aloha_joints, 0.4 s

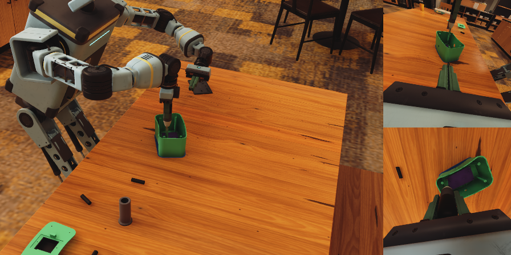R joints 121 30 -98 99 -85 85 -125, 504 -119 953, 1 1 -100, -23 97 1, 34. L joints 83 60 -78 89 150 -57 84, 498 213 899, 1 -94 -35, -100 -1 0, 2. Torso joints 426. Base. Camera 1042 -1597 1923, -24 80 -55, 95 32 6
[1.452, 1.045, -1.364, 1.547, 2.616, -1.000, 1.462, 0.01, 2.105, 0.526, -1.702, 1.721, -1.491, 1.478, -2.187, 0.31, 0.426, 0.000, 0.000, 0.000]

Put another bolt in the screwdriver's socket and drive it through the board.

[1.426, 1.030, -1.371, 1.520, 2.621, -1.004, 1.441, 0.00, 2.199, 0.512, -1.615, 1.675, -1.375, 1.612, -2.209, 0.00, 0.433, 0.000, 0.000, 0.000]
